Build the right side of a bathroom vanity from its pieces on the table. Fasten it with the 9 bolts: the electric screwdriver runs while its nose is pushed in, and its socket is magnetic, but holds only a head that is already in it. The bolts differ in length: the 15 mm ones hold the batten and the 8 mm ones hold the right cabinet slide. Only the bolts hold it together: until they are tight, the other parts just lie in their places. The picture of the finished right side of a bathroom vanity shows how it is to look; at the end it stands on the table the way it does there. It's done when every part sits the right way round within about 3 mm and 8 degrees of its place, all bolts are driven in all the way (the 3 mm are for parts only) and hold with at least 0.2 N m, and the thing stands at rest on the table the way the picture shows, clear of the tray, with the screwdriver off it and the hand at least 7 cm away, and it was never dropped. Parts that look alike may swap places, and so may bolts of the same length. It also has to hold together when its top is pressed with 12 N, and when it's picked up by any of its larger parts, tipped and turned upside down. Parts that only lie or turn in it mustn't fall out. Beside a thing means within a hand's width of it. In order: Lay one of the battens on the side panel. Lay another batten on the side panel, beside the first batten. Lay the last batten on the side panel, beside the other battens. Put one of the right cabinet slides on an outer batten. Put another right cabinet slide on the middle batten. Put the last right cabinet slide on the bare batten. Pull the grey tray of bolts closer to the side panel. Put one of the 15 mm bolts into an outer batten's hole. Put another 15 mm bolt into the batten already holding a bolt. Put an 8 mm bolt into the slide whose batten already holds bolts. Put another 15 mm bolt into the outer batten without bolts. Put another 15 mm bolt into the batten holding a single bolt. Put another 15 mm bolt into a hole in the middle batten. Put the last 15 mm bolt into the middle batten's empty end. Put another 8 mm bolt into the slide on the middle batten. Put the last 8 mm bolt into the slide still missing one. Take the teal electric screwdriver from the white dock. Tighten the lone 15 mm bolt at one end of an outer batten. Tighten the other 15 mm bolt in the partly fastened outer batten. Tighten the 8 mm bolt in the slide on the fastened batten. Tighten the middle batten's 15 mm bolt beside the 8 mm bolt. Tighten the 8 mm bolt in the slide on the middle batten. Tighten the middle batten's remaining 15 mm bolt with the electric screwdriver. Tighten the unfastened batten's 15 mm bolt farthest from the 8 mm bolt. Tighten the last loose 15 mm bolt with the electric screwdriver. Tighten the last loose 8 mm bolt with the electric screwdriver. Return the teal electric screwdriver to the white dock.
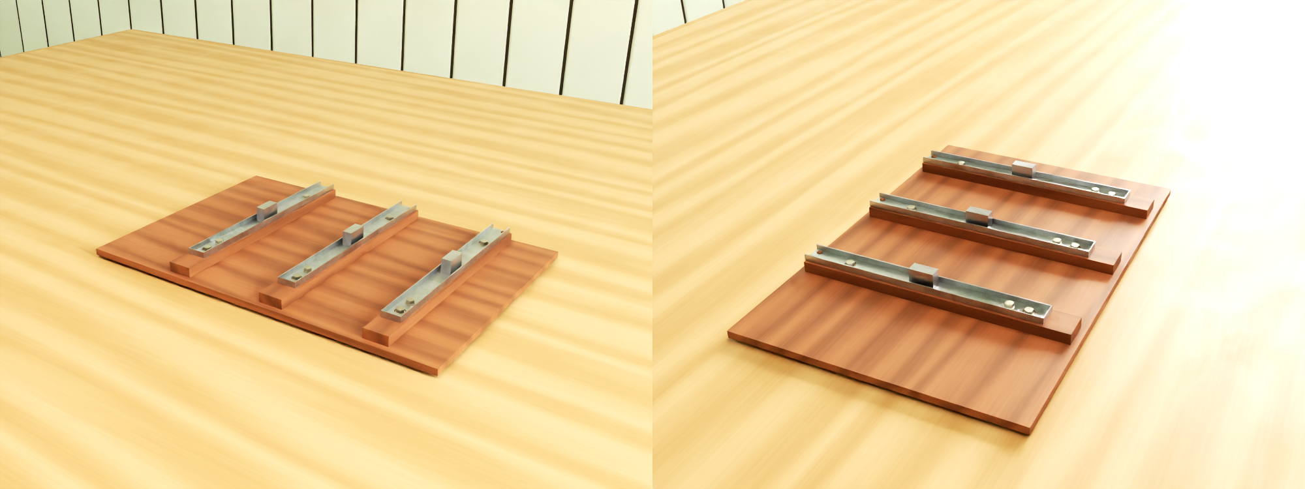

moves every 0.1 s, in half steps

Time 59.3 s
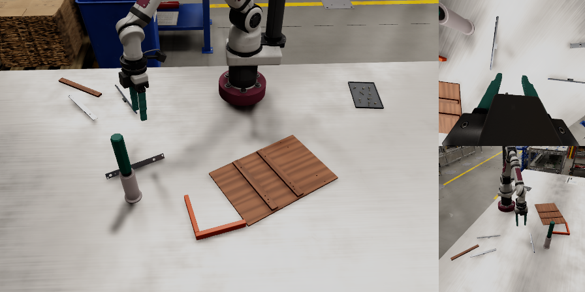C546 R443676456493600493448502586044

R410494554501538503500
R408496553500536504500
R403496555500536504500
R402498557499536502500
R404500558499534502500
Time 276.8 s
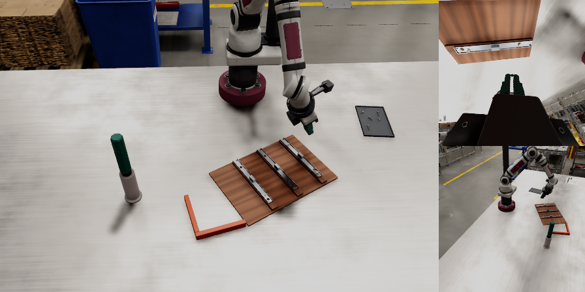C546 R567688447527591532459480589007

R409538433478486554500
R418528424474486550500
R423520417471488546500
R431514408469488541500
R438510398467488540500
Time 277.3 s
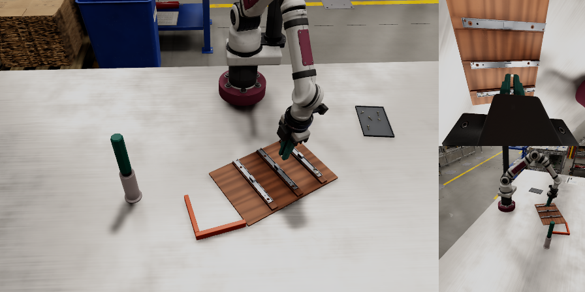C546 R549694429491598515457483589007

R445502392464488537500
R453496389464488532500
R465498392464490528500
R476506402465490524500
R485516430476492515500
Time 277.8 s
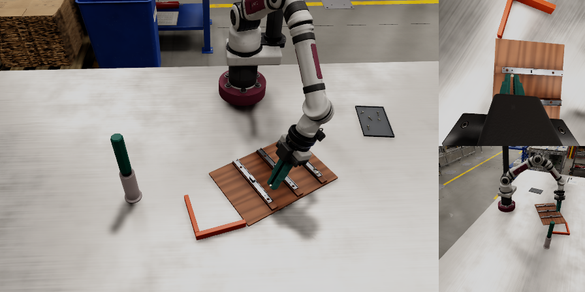C546 R538695401464592483451497587007

R494526460485494509500
R498522484
hold
hold
hold
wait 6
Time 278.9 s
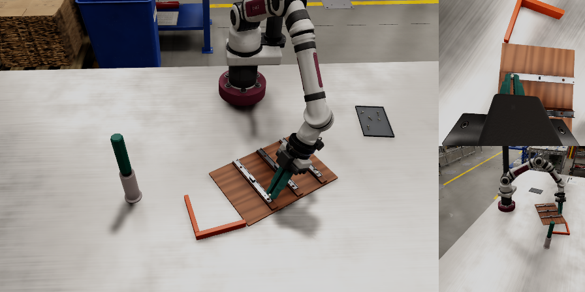C546 R537698398462590478450500586007

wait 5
R499504502
R498510504
R498512504
R499508502
R497506501
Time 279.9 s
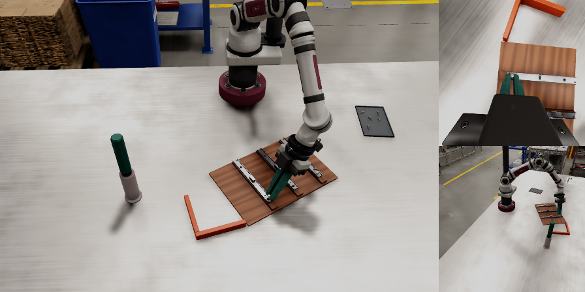C546 R537700398462590478450500586007

R497506501
hold
hold
hold
hold
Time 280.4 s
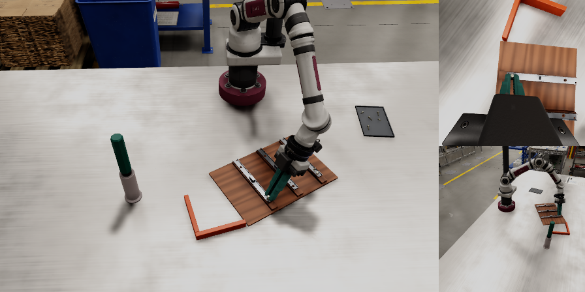C546 R536701398462590478450500586007

hold
hold
hold
hold
R500502500
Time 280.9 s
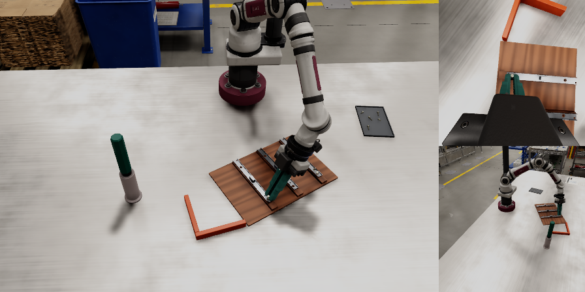C546 R536701398462590478450500586007

R500504500
R501504498500500500514
R501504498500500500504
R500502500
hold
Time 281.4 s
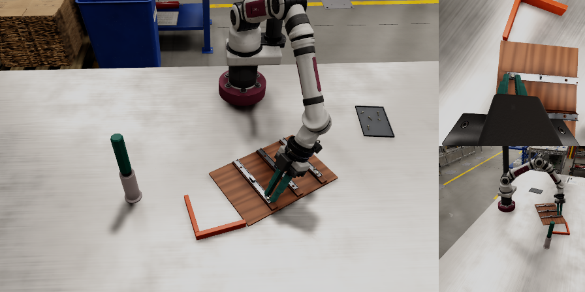C546 R537701398462590478450500586011

hold
hold
hold
hold
hold
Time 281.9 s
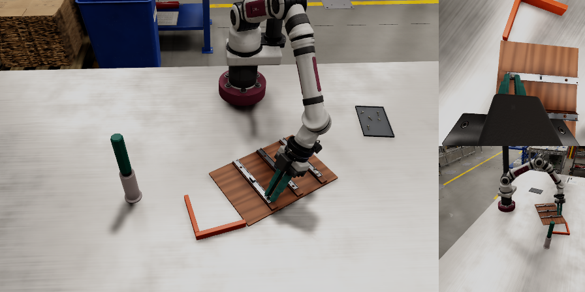C546 R537701398462590478450500586011

hold
hold
hold
hold
hold
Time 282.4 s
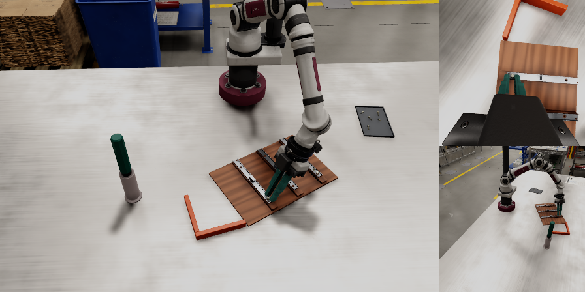C546 R537701398462590478450500586011

hold
hold
hold
hold
hold
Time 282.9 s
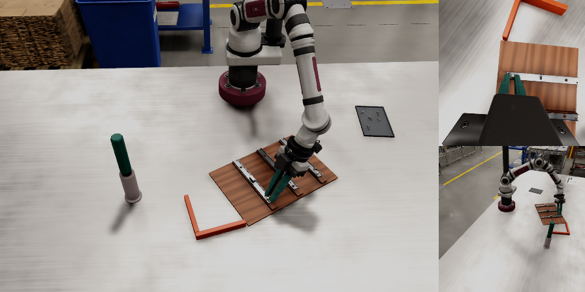C546 R537701398462590478450500586011

hold
hold
hold
hold
hold
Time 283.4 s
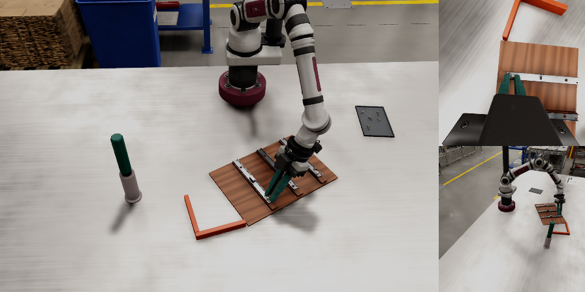C546 R537701398462590478450500586011

hold
hold
hold
hold
hold
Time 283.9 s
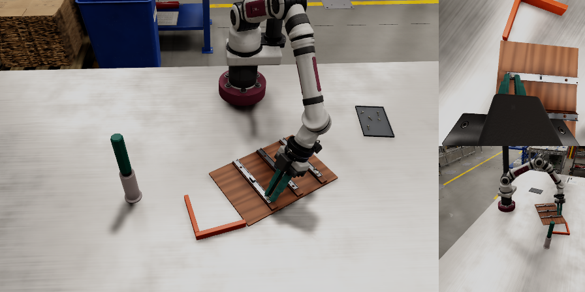C546 R537701398462590478450500586011

hold
hold
hold
hold
hold
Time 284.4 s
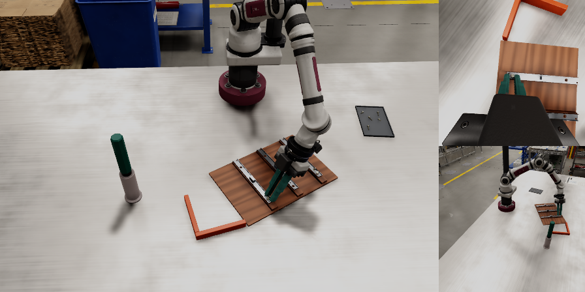C546 R537701398462590478450500586011

hold
hold
hold
hold
hold
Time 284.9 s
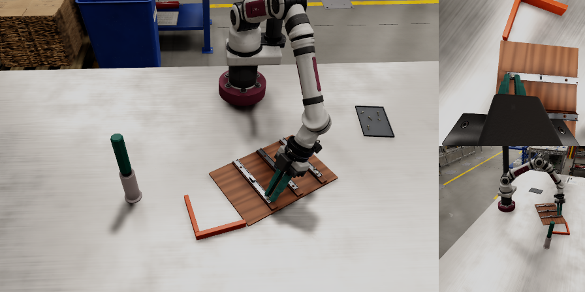C546 R537701398462590478450500586011

hold
hold
hold
hold
hold
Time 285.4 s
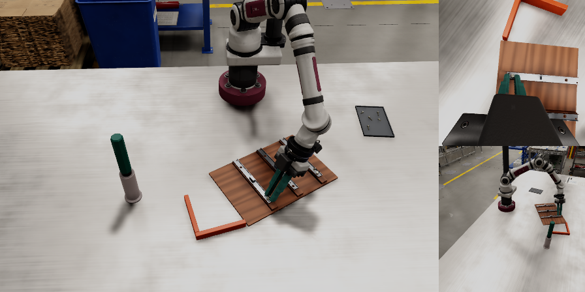C546 R537701398462590478450500586011

hold
hold
hold
hold
hold
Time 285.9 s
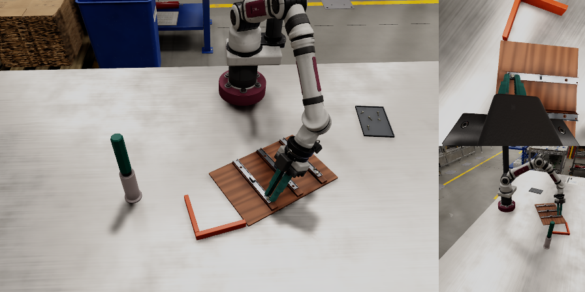C546 R537701398462590478450500586011

hold
hold
hold
hold
hold
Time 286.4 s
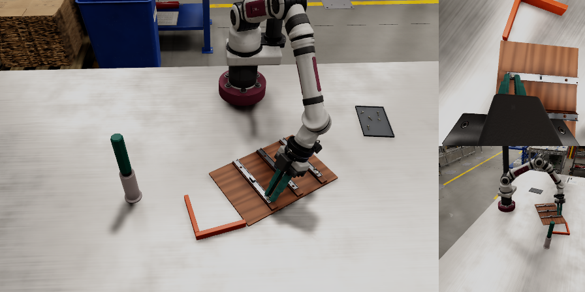C546 R537701398462590478450500586011

hold
hold
hold
hold
hold
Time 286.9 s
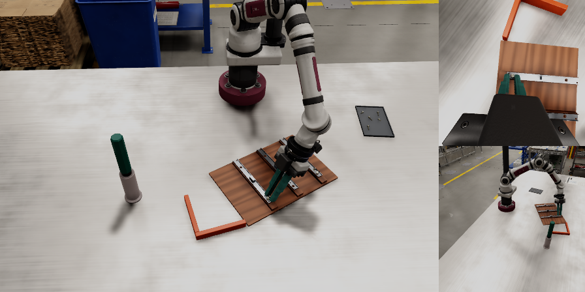C546 R537701398462590478450500586011

hold
R500500500
R502486501
R505468504
R526454510503494497500
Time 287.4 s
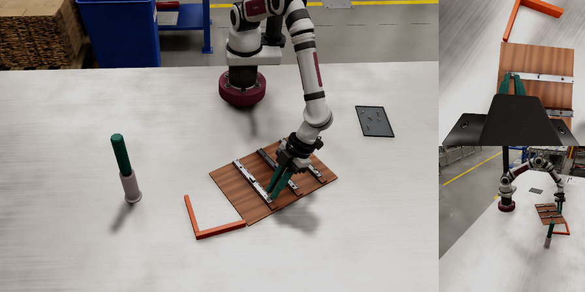C546 R538697399463590478449500586011

R554450515507490494511
R580466527508486492500
R593488537510484491500
R599504544512482492500
R600510545513482490500
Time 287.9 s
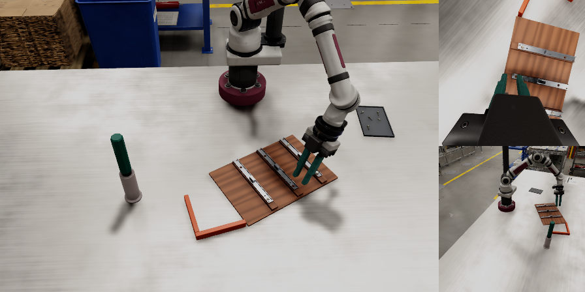C546 R559692407471594481438497578022

R601514547511482490500
R603516550511482490500
R600516551513480490500
R595514553514480489500
R589510560514480489500
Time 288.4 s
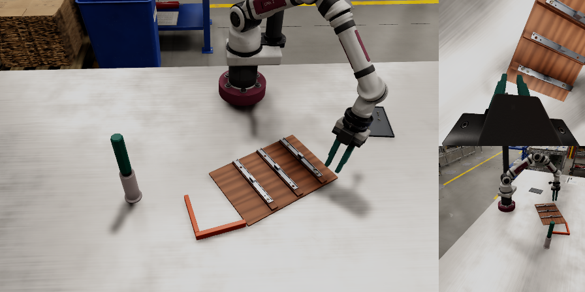C546 R584695420481597487426495567022

R586508567513482490500
R585506571513482490500
R583506574513480490500
R582506576514480489500
R579506579514480489500
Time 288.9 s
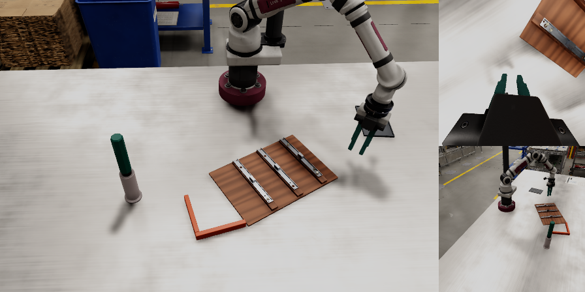C546 R603697436489599494416494554022

R576504580513480490500
R573502583515480491500
R569500586515480491500
R565496586515482491500
R559496588515482491500
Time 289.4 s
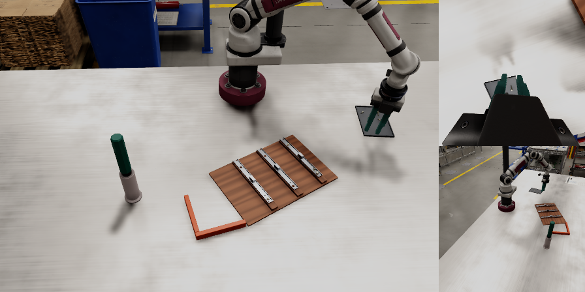C546 R623697460496600505407495537022

R558500591516480489500
R555502597516480489500
R553502598515480491500
R547506591514482493500
R539514581512484492500
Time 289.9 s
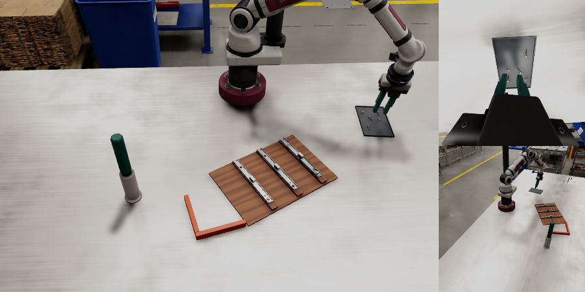C546 R636698483501599516402498520022

R524526559509490495500
R511532534506494496500
R503524512
R500510504
hold
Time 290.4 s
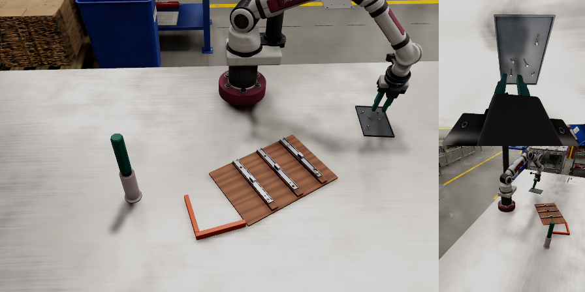C546 R638703489503598519401499516022

hold
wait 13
R502502501
R504508502500498500500
R504512502500496500500
R502514501
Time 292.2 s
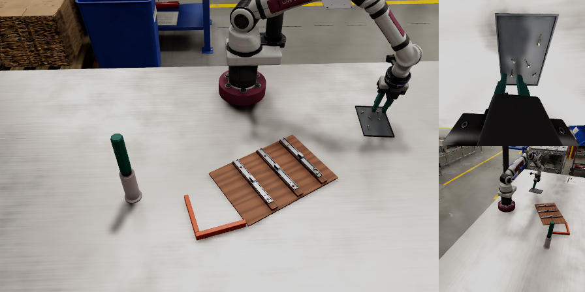C546 R639704490502598520401499515022

R500512500
R500506500
hold
R500500500500500500479
hold
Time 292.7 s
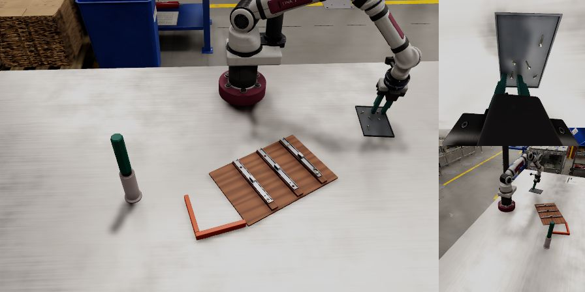C546 R639706490502598520401500514022

hold
hold
hold
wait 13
R501490498
R502474496500498500500
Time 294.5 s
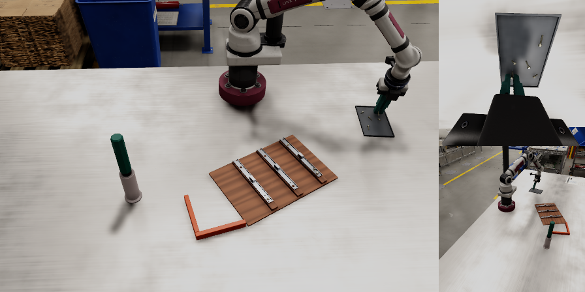C546 R639704489502598520401500514007

R494462489498484499500
R480460476495466498500
R470470465490450498500
R463486460490442498500
R461498461491438500500
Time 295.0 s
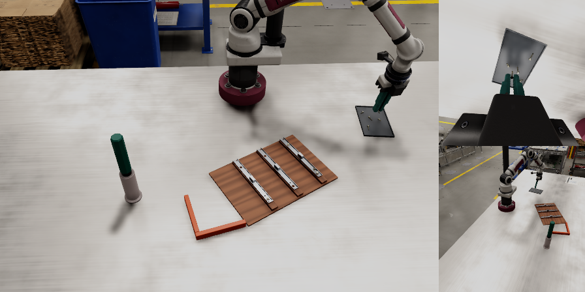C546 R633697482499599514403503477007

R460506462491436500500
R460508462491436500500
R458506462493436501500
R458504462495436502500
R457504463496438505500
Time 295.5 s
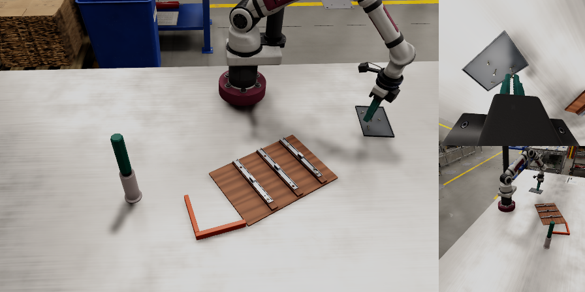C546 R623698473494600507427501432007

R459502464496438505500
R460502462498438505500
R461500465498436505500
R459502469499436508500
R461500470499438508500
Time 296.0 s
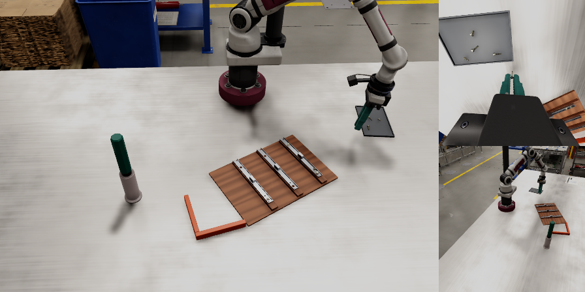C546 R612699465488599501475497403007

R460500471500438509500
R462502472502438510500
R462508472502440510500
R470518478503452508500
R480530487502470505500
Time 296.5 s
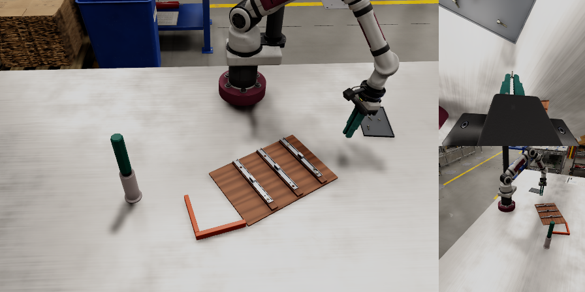C546 R602701458481598495530501404007

R492532492501486503500
R499526497
R503514499498500499515
hold
hold
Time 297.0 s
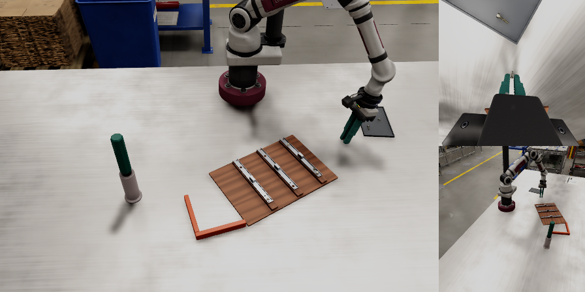C546 R602706457481598494533501406009

hold
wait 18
R500498500
R500486500504506502500
R498478499507518503500
R497484501513536506500
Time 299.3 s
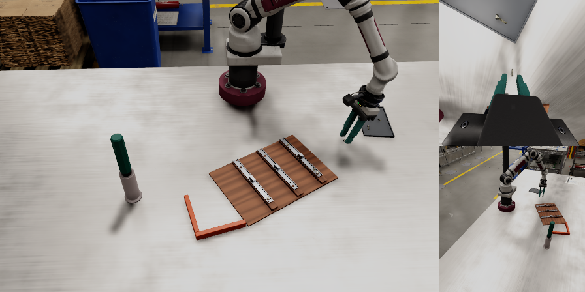C546 R602704457480598497527503404022

R497494501519550506500
R497500503523558508500
R497500503523560508500
R499498502523560508500
R500498500523560508500
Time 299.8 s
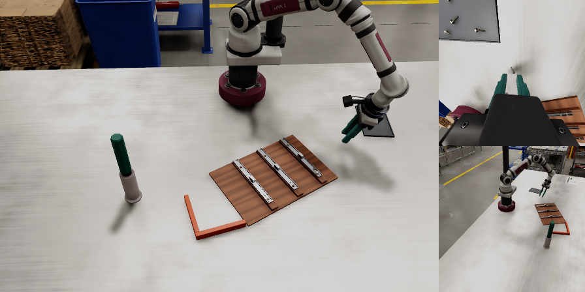C546 R601702457479594526478521405022

R501498503523560508500
R501496503521560507500
R502494501521560507500
R503496499523560508500
R504498500523560508500
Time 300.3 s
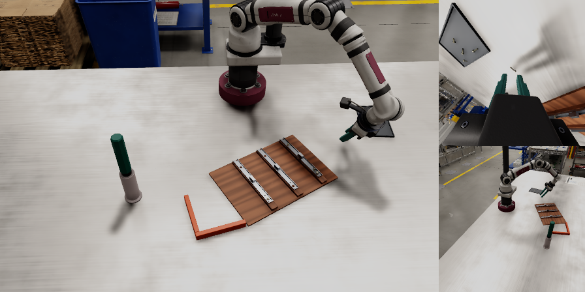C546 R602701457494586551431533436022

R504498500523560508500
R504496500523560508500
R504498502523560508500
R504500502521560507500
R504500502521560507500
